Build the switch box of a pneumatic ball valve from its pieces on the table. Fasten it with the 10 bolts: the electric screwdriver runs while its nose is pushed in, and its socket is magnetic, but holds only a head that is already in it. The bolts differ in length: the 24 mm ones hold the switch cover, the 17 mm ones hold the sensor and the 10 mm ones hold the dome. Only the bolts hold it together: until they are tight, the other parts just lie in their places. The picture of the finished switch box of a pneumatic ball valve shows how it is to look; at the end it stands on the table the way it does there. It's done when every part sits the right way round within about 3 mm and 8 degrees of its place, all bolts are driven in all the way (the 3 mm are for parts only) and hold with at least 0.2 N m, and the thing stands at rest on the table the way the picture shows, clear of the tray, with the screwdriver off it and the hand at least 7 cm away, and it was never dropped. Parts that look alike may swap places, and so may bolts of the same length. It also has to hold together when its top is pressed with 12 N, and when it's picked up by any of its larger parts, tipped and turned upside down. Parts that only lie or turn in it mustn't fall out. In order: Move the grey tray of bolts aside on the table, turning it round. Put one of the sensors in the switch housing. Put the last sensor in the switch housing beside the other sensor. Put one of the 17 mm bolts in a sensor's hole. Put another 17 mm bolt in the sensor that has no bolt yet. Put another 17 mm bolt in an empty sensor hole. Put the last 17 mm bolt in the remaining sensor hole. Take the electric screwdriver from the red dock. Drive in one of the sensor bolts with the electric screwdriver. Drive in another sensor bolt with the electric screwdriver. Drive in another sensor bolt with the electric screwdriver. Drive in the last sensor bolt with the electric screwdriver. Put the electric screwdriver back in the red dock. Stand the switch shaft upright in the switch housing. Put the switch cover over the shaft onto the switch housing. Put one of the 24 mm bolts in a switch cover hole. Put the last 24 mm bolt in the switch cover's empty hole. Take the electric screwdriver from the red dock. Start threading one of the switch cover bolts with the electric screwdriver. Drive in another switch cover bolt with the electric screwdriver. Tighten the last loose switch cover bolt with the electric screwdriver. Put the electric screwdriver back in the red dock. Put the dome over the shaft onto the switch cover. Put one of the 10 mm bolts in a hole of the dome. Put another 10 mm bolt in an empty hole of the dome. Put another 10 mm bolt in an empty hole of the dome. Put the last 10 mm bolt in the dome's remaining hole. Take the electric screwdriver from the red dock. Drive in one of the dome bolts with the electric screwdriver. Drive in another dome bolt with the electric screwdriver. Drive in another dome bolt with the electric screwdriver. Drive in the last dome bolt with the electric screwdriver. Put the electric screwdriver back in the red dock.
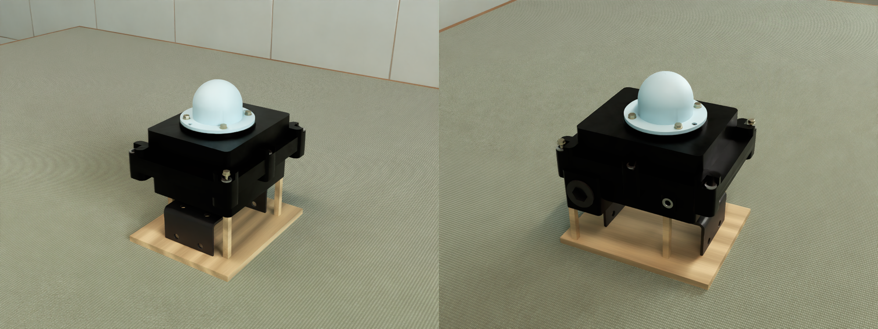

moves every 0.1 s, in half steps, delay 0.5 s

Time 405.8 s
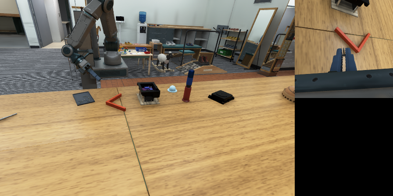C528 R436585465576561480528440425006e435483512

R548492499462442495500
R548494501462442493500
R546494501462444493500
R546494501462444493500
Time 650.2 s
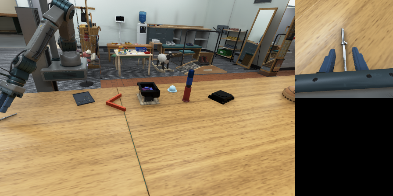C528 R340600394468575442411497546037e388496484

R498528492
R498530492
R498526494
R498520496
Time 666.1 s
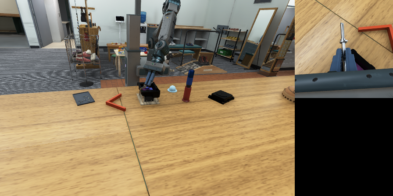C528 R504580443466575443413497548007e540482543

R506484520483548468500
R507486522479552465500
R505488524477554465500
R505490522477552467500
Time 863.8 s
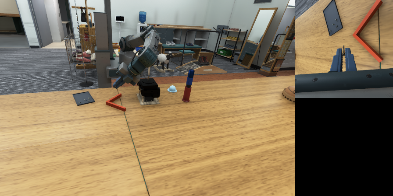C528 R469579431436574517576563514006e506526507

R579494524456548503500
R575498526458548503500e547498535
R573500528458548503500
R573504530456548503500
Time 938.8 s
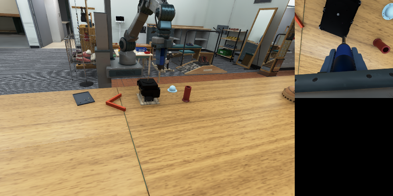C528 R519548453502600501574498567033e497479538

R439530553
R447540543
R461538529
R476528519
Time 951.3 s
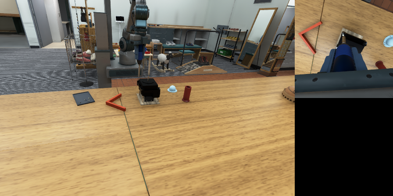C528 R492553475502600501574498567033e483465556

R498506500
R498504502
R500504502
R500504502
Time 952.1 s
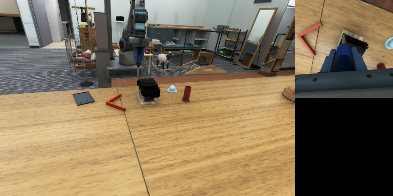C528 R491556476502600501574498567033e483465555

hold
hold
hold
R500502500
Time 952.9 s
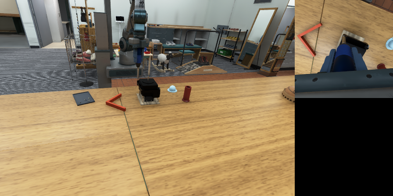C528 R491557476502600500574498567033e483465555

hold
hold
hold
hold
hold
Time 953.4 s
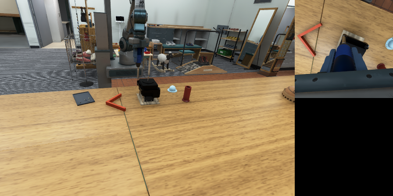C528 R491557476502600501574498567033e483465555

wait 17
R500502500
hold
R500504500
R500506500
hold
R500504500
R500504502
hold
hold
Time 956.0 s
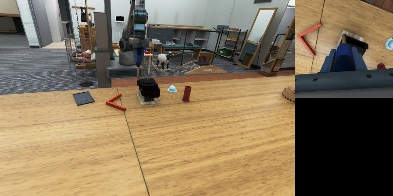C528 R491557476502600501574498567033e483465555

hold
R500506500
hold
hold
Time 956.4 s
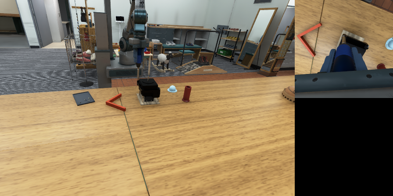C528 R491557476502600500574498567033e483465555

hold
R500506500
hold
hold
hold
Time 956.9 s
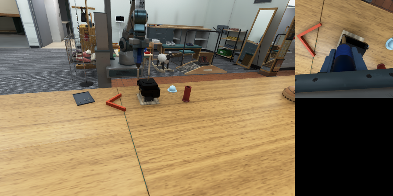C528 R491558476502600501574498567033e483465555

R500506500
hold
hold
R500506502
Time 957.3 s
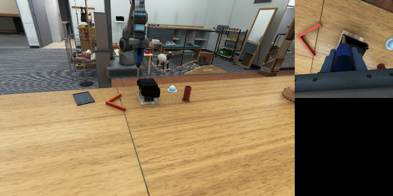C528 R491558476502600501574498567033e483465555

hold
hold
R500508500
hold
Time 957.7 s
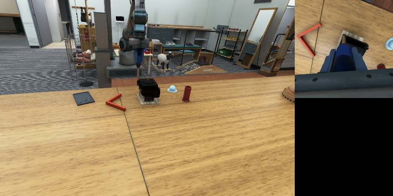C528 R491558476502600501574498567033e483465555

hold
hold
hold
R500506502
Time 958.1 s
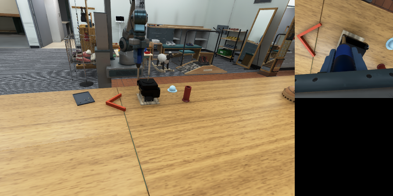C528 R491558476502600500574498567033e483465555

hold
hold
R500506500
hold
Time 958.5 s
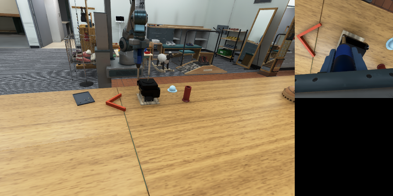C528 R491558476502600501574498567033e483465555

hold
hold
R500508502
hold
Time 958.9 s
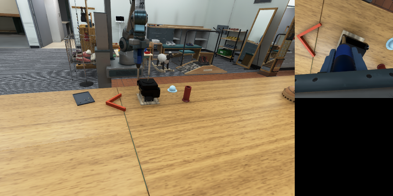C528 R491558476502600500574498567033e483465555

R500508500
hold
R500508500
hold
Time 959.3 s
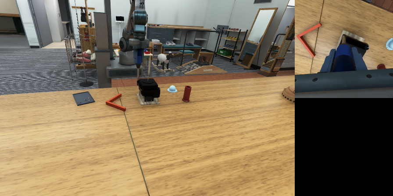C528 R491559476502600500574498567033e483465555

hold
hold
hold
hold
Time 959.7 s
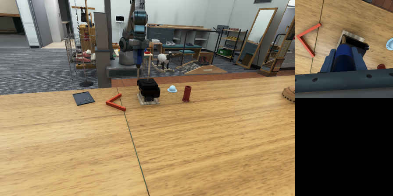C528 R491559476502600501574498567033e483465555

R498508502
hold
hold
hold
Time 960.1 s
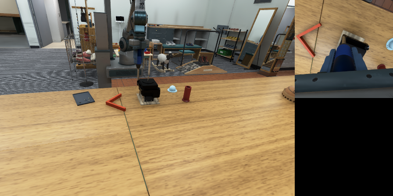C528 R491559476502600501574498567033e483465555

hold
R500506500
hold
hold
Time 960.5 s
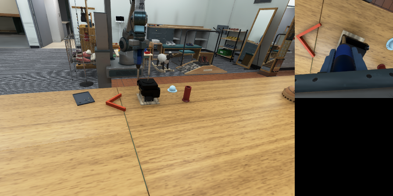C528 R491559476502600500574498567033e483465555

R500508502
hold
R500508500
hold
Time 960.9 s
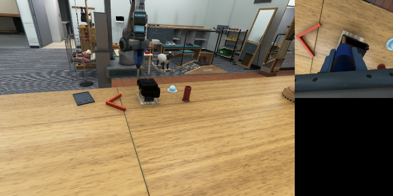C528 R491559476502600501574498567033e483465555

R500508500
hold
R500508502
R500510502
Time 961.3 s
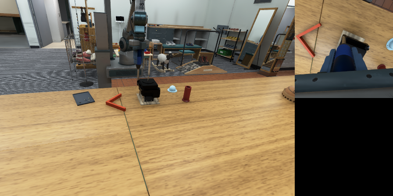C528 R491560476502600501574498567033e483465555

hold
R500510500
R500512500
R500512500
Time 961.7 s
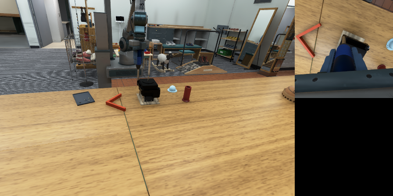C528 R491560476502600501574498567033e483466554

R500500500
R500498500
hold
hold
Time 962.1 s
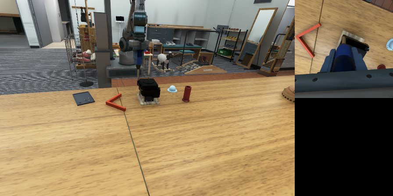C528 R491560476502600501574498567033e483466554

hold
hold
R500502500
R500500500
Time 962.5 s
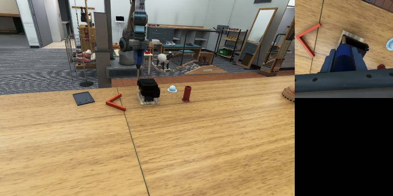C528 R491559476502600501574498567033e483466554

hold
R500500500
hold
hold
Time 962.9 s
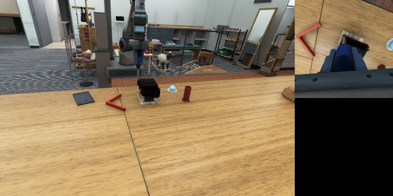C528 R491559476502600501574498567033e483465554

hold
hold
hold
hold
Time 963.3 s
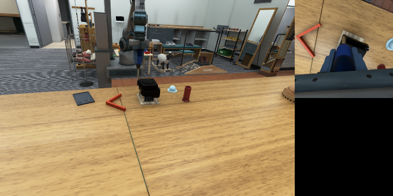C528 R491559476502600501574498567033e483465554

hold
hold
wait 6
R500502500
R500504500
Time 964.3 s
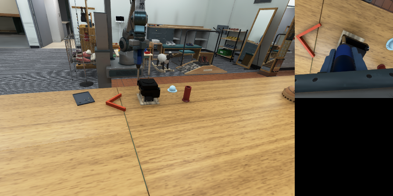C528 R491559476502600501574498567033e483465554

R500506500
hold
R500506500
hold
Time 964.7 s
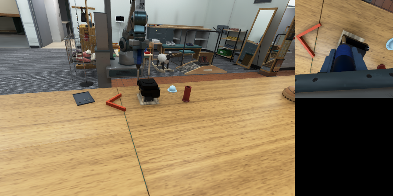C528 R491559476502600501574498567033e483465554

R500506500
hold
R500506500
hold
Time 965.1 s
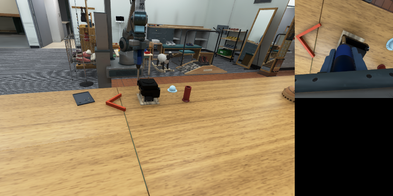C528 R491559476502600501574498567033e483466554

hold
hold
hold
hold
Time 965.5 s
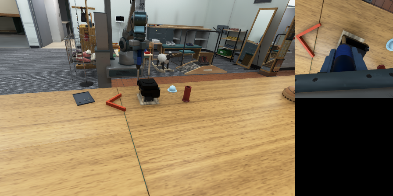C528 R491560476502600501574498567033e483466554

hold
hold
hold
hold
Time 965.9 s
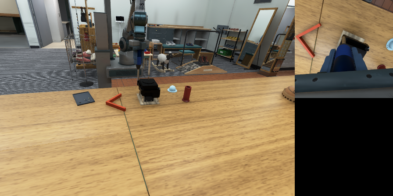C528 R491560476502600501574498567033e483466554

hold
hold
hold
hold
hold
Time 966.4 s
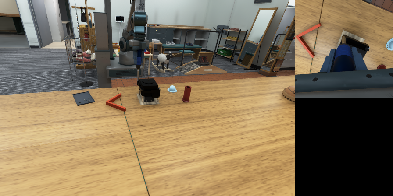C528 R491560476502600501574498567033e483466554

hold
hold
hold
hold
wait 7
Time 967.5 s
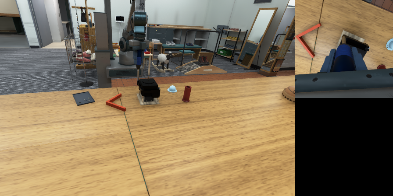C528 R491560476502600501574498567033e483466554

R500504500
R500502500
R502492500
R502480498
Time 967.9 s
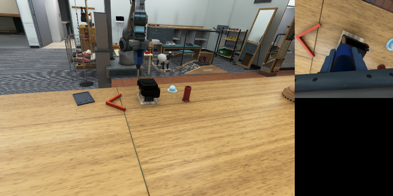C528 R491560476502600501574498567033e483466554

R510466492
R518444484
R531434473
R543438461
R555454453
R559468449
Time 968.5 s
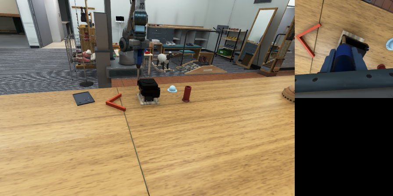C528 R491558475502600501574498567033e483465555

R561482447
R561494445
R559508447
R557522449
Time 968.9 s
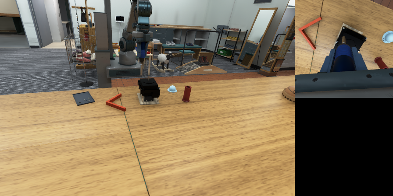C528 R500545468502600501574498567033e487468551

R551532453
R545536459
R533532471
R520524482
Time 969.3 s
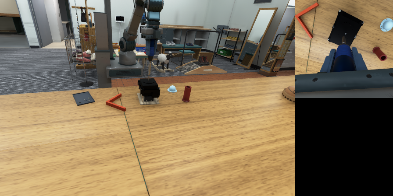C528 R511543458502600501574498567033e494475541

R510514492
hold
R500498500498500500500
hold
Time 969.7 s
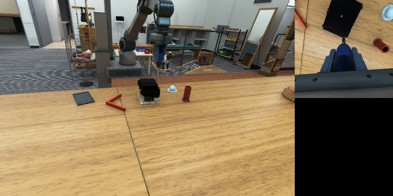C528 R522551449502600501574498567033e500484532

hold
hold
hold
hold
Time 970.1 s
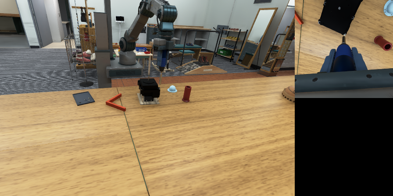C528 R523553448502600501574498567033e501486531

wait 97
R500502502
R500504504
R500506506
R500504508
R500506508
R500506506
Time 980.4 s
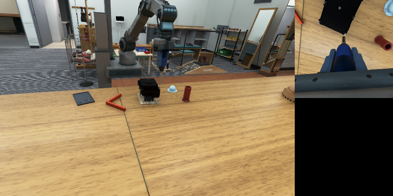C528 R523553448502600500574499567033e501485532

R500508504
R500508502
R500508502
R500506500
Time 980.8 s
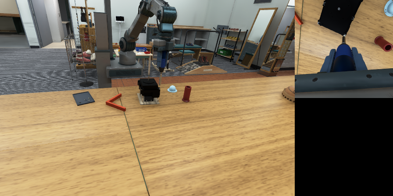C528 R523554449502600500574498567033e501485533

R500504500
R500504500
R500504500
R500506500
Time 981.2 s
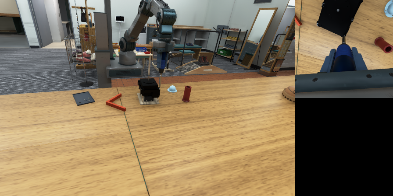C528 R523556449502600500574498567033e501485533

R500504500
R500506498
R500508498
hold
